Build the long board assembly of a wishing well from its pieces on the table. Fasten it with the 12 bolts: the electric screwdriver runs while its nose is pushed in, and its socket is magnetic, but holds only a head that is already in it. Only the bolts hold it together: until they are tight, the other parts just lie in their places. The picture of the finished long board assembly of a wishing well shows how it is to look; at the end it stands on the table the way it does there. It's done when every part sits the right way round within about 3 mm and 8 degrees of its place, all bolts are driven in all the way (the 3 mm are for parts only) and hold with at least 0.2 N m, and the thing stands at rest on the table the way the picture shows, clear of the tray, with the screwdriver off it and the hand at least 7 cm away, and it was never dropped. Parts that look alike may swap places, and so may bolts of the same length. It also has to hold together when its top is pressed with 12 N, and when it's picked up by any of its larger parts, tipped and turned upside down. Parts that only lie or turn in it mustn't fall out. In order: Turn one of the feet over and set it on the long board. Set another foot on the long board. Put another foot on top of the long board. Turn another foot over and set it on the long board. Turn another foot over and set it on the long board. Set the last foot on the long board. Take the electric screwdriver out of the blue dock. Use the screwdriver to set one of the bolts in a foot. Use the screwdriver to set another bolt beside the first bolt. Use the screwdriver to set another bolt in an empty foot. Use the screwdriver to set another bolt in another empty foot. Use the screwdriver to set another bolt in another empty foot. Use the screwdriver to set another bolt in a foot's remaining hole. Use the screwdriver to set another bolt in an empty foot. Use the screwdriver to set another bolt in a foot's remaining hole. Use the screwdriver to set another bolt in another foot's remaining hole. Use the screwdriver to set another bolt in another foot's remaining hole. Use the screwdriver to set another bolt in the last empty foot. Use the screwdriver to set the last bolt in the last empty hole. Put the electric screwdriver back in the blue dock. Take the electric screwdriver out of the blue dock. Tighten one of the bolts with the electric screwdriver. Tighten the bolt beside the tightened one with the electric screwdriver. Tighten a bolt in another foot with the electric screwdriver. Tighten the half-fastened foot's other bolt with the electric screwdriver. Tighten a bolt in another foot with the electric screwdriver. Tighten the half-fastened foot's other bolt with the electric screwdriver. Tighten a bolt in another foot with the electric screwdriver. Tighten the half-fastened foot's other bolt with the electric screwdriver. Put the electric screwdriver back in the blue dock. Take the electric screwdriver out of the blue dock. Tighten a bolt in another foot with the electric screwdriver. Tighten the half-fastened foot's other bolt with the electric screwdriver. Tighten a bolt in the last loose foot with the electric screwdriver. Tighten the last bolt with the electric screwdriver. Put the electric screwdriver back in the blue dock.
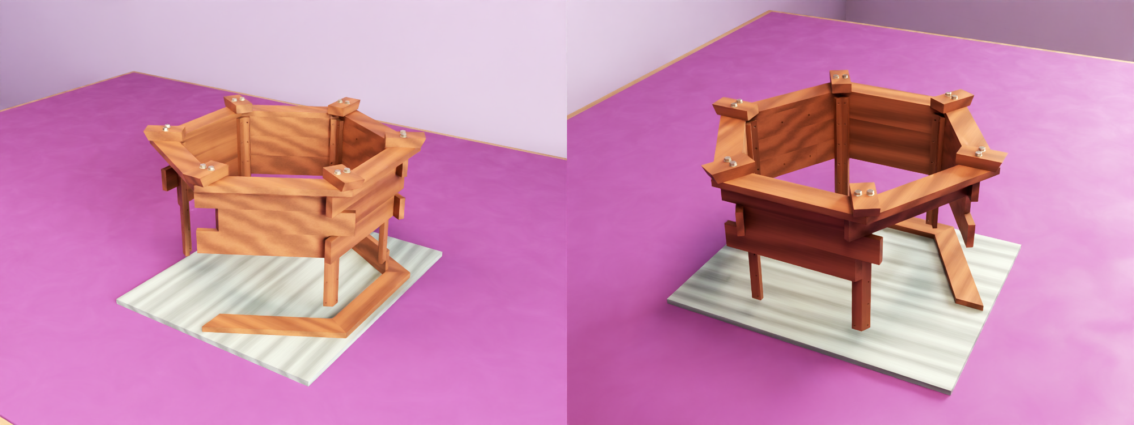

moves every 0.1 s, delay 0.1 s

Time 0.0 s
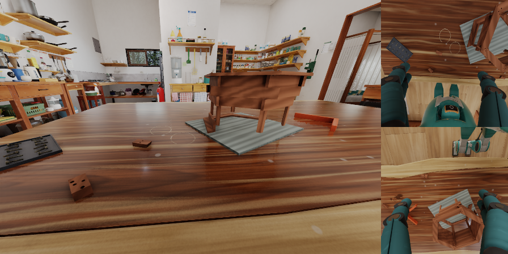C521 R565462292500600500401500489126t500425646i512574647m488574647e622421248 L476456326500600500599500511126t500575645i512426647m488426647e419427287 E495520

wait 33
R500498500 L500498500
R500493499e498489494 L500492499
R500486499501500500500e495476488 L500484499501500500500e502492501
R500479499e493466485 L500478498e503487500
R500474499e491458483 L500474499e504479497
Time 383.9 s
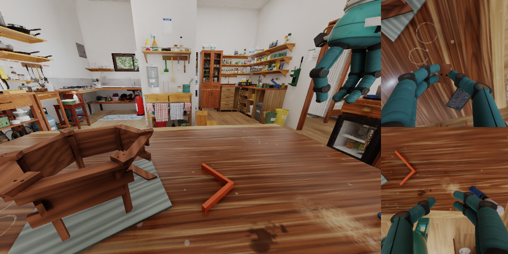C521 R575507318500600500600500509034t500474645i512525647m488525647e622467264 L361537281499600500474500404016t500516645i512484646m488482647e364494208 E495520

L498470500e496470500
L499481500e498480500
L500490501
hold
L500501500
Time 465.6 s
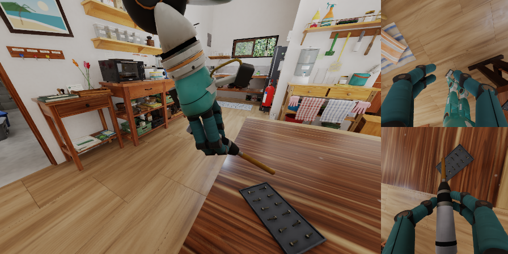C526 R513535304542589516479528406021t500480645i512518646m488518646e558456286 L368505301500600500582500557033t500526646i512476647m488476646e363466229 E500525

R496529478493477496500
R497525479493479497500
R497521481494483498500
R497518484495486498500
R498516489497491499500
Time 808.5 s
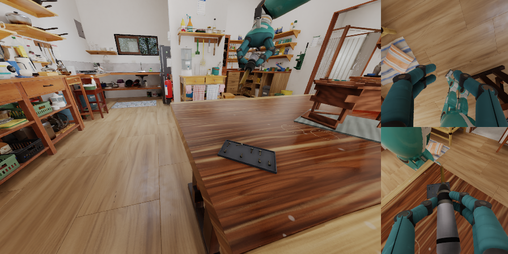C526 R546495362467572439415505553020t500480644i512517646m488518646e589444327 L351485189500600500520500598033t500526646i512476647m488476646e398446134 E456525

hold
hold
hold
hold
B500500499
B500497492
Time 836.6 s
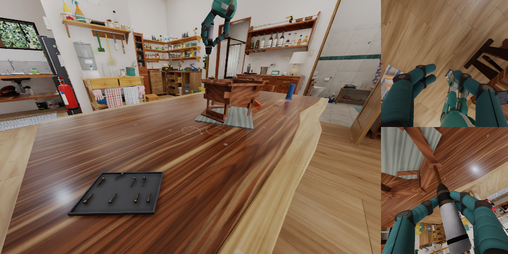C526 R518474407465583543407474474022t500482644i512519647m488522648e586440328 L351485189500600500520500598033t500526646i512476647m488476646e398446134 E456525

R499503499511503505500t500503500i500495498
R498503498512503504500t500503500i500496498
R499503498512504504500t500503500i500497499m500490496
R499503499512504504500
R498503499509502499500i500498500
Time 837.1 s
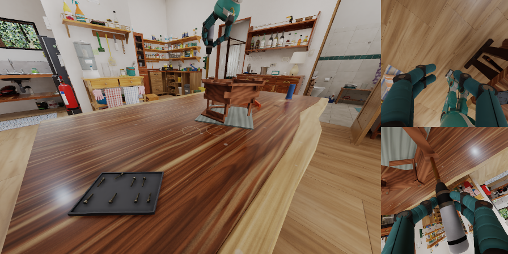C526 R518474407462569562407473474023t500480645i512518646m488522648e595441322 L351485189500600500520500598033t500526646i512476647m488476646e398446134 E456525

R498502499506500491500
R497502499505500486500m500490496
R497502500504500485500m500490496
R499501500503500489500m500491497
Rt500506498
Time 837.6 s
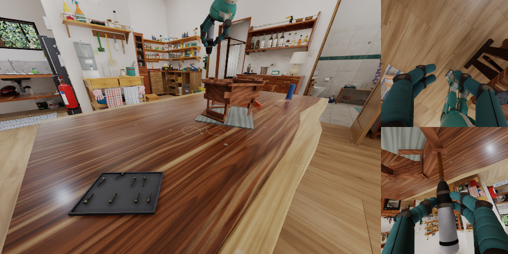C526 R518475406475568569404493472024t500478645i512518646m488519646e594441323 L351485189500600500520500598033t500526646i512476647m488476646e398446134 E456525

Rt500507498m500493498
Ri500499500
hold
R500501501499500499500t500511496i500495499m500490497
R500501501497500499500t500520492i500488496m500484494
R499501501494500498500t500528487i500482494m500478491
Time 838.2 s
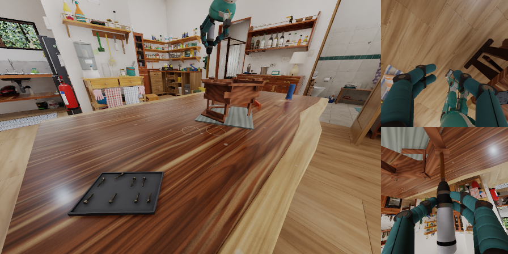C526 R518475406477569569404495473023t500478645i512518646m488519646e593441324 L351485189500600500520500598033t500526646i512476647m488476646e398446134 E456525

R500500502493500498500i500482493
R500500501494500498500m500477491
R500500500496500499500
R500501500
hold
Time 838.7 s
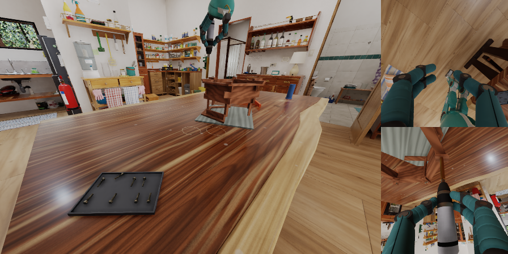C526 R518475407479576562404495473021t500480645i512518646m488519646e589441326 L351485189500600500520500598033t500526646i512476647m488476646e398446134 E456525

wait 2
R500500500
R500498500
R500495501
R500491501
R500487500
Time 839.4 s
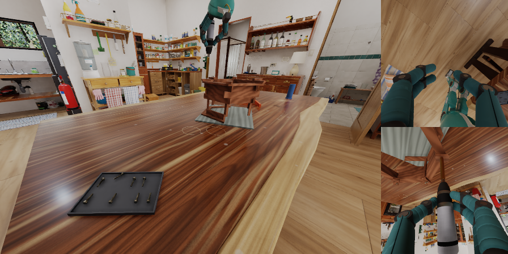C526 R518474407479576562404495473021t500480645i512518646m488519646e589441326 L351485189500600500520500598033t500526646i512476647m488476646e398446134 E456525

R499487501m500477490
R498489503t500525488
R498491503
R498493503
hold
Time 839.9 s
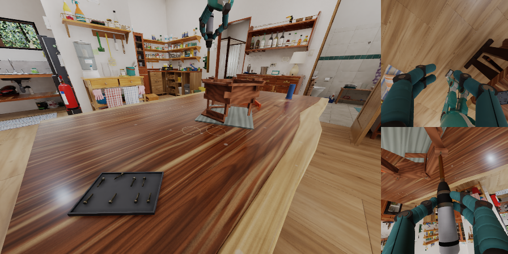C526 R517468408479576562404495473021t500480645i512518646m488519646e587440327 L351485189500600500520500598033t500526646i512476647m488476646e398446134 E456525

hold
hold
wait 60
Ri500482494
hold
hold
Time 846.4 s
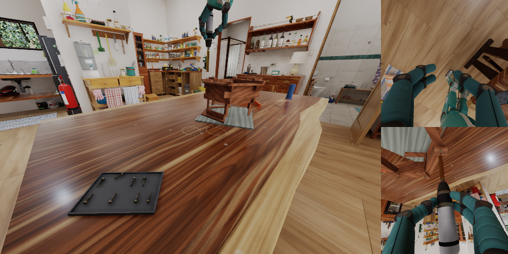C526 R517468408479576562404495473021t500480645i512518646m488519646e587440327 L351485189500600500520500598033t500526646i512476647m488476646e398446134 E456525

Ri500482493
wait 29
B498500500
B489500500
B474499501
Ri500481492 B460499501
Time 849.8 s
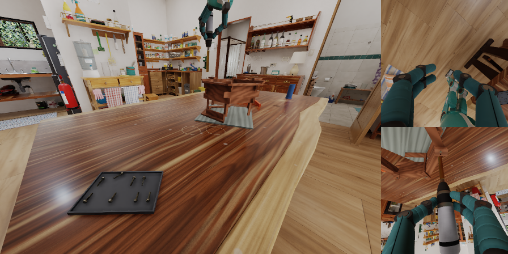C526 R517468408479576562404495473021t500480645i512518647m488519646e587440327 L351485189501600500520500598033t500526646i512476647m488476646e399446134 E456525

B449499501
B445499501
B447498501
B456499501
B470499500
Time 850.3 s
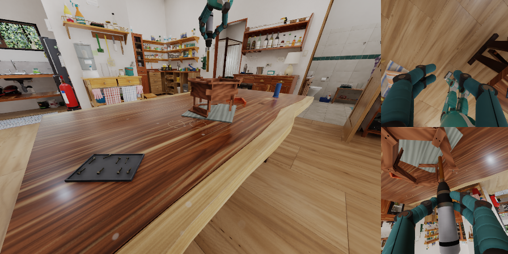C526 R517468408479576562404495473021t500480645i512518647m488519646e586440328 L351485189500600500520500598033t500526646i512476647m488476646e398446135 E456525

B485500500
hold
hold
R499500501
hold
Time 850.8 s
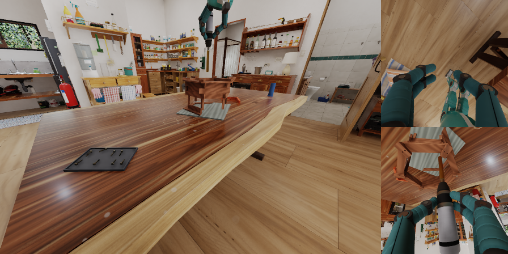C526 R517468408479576562404495473021t500480645i512518647m488519646e587440327 L351485189500600500520500598033t500526646i512476647m488476646e398446134 E456525

hold
hold
hold
hold
hold
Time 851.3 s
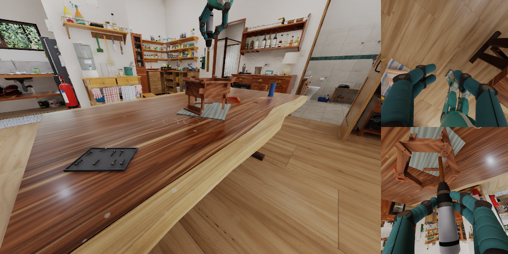C526 R517468408479576562404495473021t500480645i512518647m488519646e587440327 L351485189500600500520500598033t500526646i512476647m488476646e398446134 E456525

hold
hold
hold
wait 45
R496491497500498499500
R490482494499496497500
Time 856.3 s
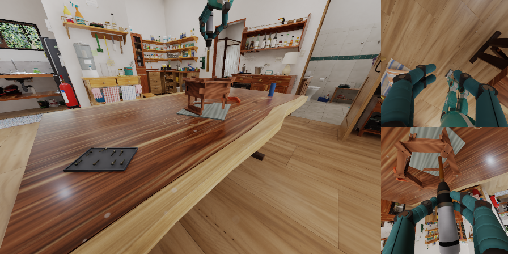C526 R517468408479576562404495473021t500480645i512518647m488519646e587440327 L351485189500600500520500598033t500526646i512476647m488476646e398446134 E456525

R478485486499490494500
R466495478498484491500
R460502473498481488500
R458505469498480487500
R457509466498479488500
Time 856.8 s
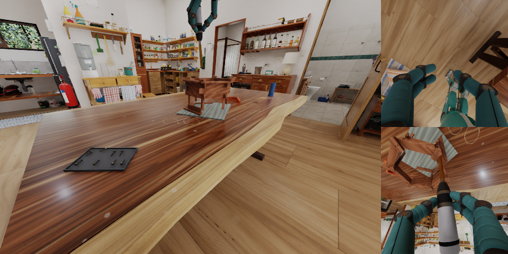C526 R504463399476580555412507453021t500480645i512518647m488519646e579439331 L351485189500600500520500598033t500526646i512476647m488476646e398446134 E456525

R460512466499479488500e478497507
R462515464499478488500
R463516463499479488500
R465517461499479488500
R468520460499478488500
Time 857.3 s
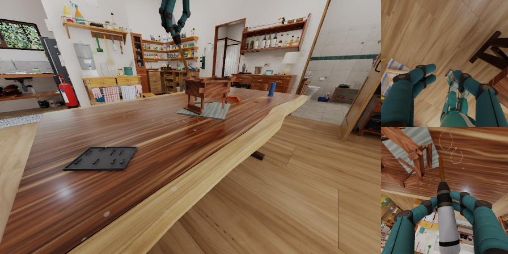C526 R482470380476587544441523423021t500480645i512518647m488519646e566437335 L351484189500600500520500598033t500526646i512476647m488476646e398446134 E456525

R472520460500478488500
R474520459500479488500e476499504
R475521458500478488500
R476521458500478489500
R478525456500478488500
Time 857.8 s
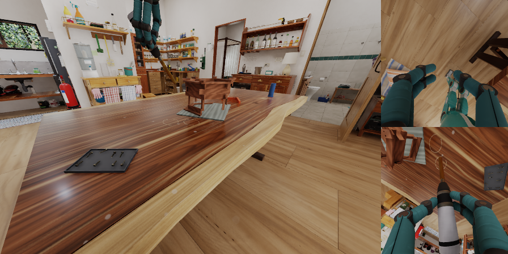C526 R467483357480591535483532407021t500480645i512518647m488519646e552439337 L351485189500600500520500598033t500526646i512476647m488476646e398447134 E456525

R480519456501478488500e470500500
R483520454501477488500
R485521454501476488500t500525489
R487524453501476488500
R489524453501476488500
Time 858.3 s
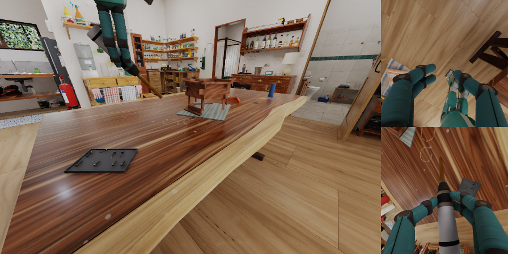C526 R457495332488595530532533411021t500480645i512518647m488519646e535441337 L351486189500600500520500598033t500526646i512476647m488476646e398447134 E456525

R491524453502475488500e463503492
R493523453502475487500
R496524454502475487500
R497521455502475488500
R500526455502475487500
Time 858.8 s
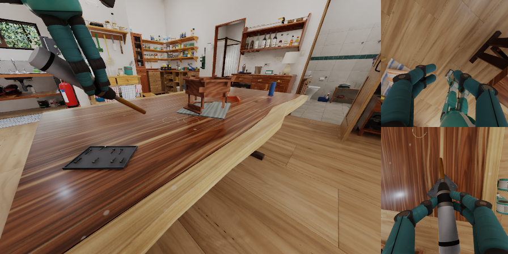C526 R453506307496595531575523438021t500480645i512518647m488519646e515442333 L351483189500600500520500598033t500526646i512476647m488476646e398445134 E456525

R501525456503475487500
R504524460503476487500
R506523462503476488500
R507521465503477488500
R507518469503479489500
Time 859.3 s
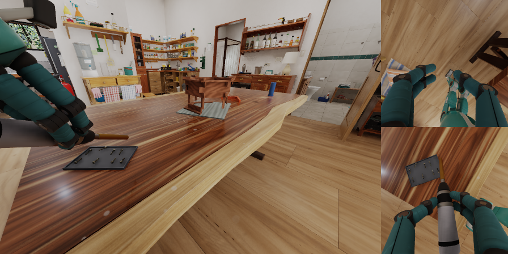C526 R455520284504593536598504480021t500480645i512518647m488519646e495448322 L351484189500600500520500598033t500526646i512476647m488476646e398445134 E456525

R507517475502483491500e480507480
R507518482502486493500
R504517490501491496500
R501516496
R499508499
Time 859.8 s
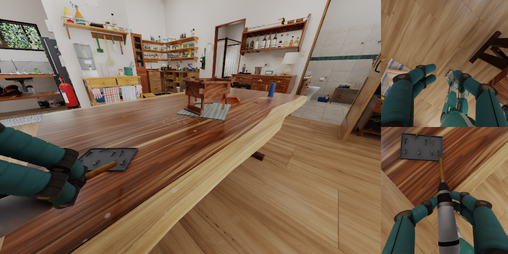C526 R458532272506590543599489509021t500480645i512518647m488519646e484455312 L351485189500600500520500598033t500526646i512476647m488476646e398446134 E456525

R500503499i500481492
R500500499500500500500
R500499500
hold
hold
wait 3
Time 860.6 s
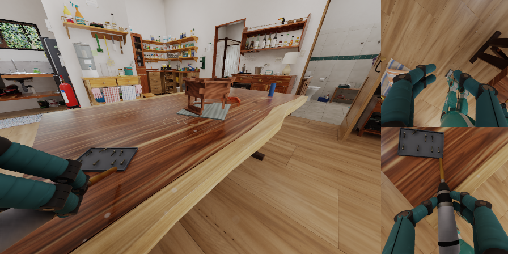C526 R458534272506590542599489510021t500480645i512518647m488519646e484456311 L351485189500600500520500598033t500526646i512476647m488476646e398446134 E456525

hold
hold
hold
hold
hold
hold
hold
hold
hold
hold
hold
hold
hold
hold
hold
hold
hold
hold
hold
hold
hold
Rm500478491
hold
hold
hold
hold
hold
hold
hold
hold
hold
hold
hold
hold
hold
hold
hold
hold
hold
hold
hold
hold
Ri500480491
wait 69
R500500501
R499500505
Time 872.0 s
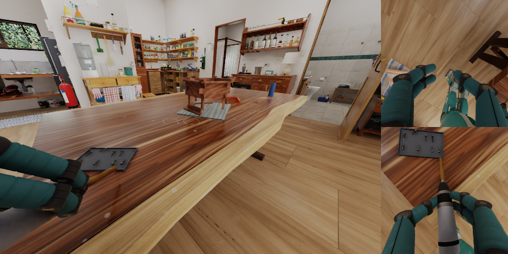C526 R458534272506590542599489510021t500480645i512517646m488519646e484456311 L351485189500600500520500598033t500526646i512476647m488476646e398446134 E456525

R499501509
R498501511
R498502511
R498502510
R498503509
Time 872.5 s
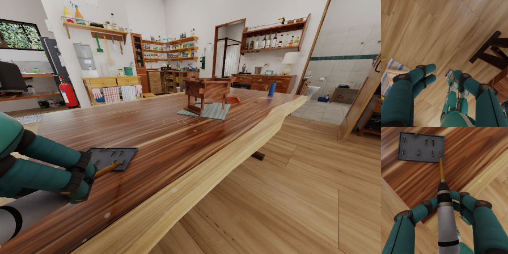C526 R457535277506590542599489510021t500480645i512517646m488519646e486456314 L351485189500600500520500598033t500526646i512476647m488476646e398446134 E456525

R498503507
R499503505
R500502504t500525488
R500501503
R500501502
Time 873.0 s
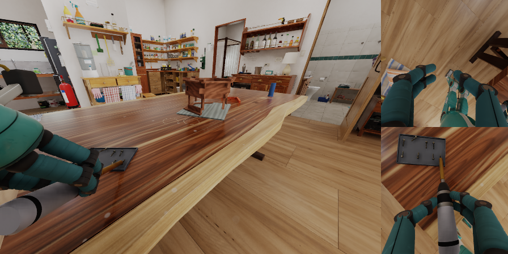C526 R457537280506590542599489510021t500480645i512517646m488519646e488457316 L351485189500600500520500598033t500526646i512476647m488476646e398446134 E456525

R500501502
R500501502
R500502502
R500502502
R499499503498500500500
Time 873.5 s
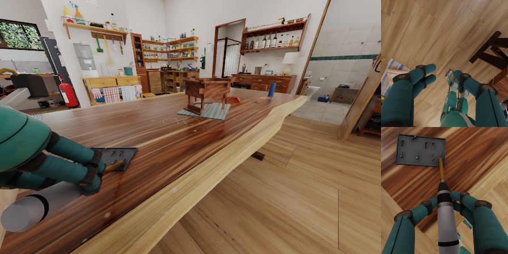C526 R457538282506590542599489510021t500480645i512517646m488519646e488458317 L351485189500600500520500598033t500526646i512476647m488476646e398446134 E456525

R498491508492500499500
R498484512486500499500
R499483515484500499500
R499486514487500499500
R498492509493501499500
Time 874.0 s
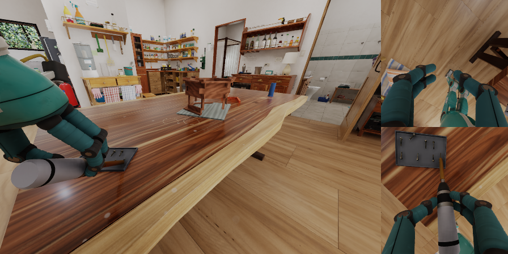C526 R456533287508597524599489512021t500480645i512517646m488519646e498456325 L351485189500600500520500598033t500526646i512476647m488476646e398446134 E456525

R498497505498502500500
R498500503500502500500
R497500504500503500500
R497500506500503500500
R497499508501503500500
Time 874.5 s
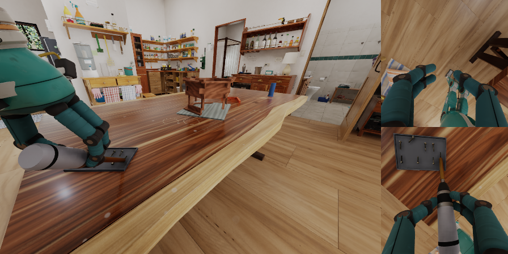C526 R455532290509598520599489509021t500480645i512517646m488519646e502456328 L351485189500600500520500598033t500526646i512476647m488476646e398446134 E456525

R496499510501503500500
R497499510500503500500
R498500509500503500500
R499501507501502500500
R500505501506500500500
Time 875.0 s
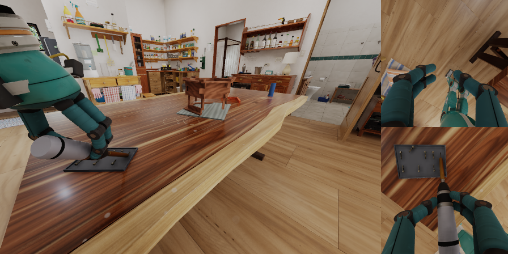C526 R453532295510597520599489503021t500480645i512517646m488519646e503456329 L351485189500600500520500598033t500526646i512476647m488476646e398446134 E456525

R501509495511498500500
R501511492512498500500
R501511493511498500500
R501509495509498500500
R501506496507499501500i500481492
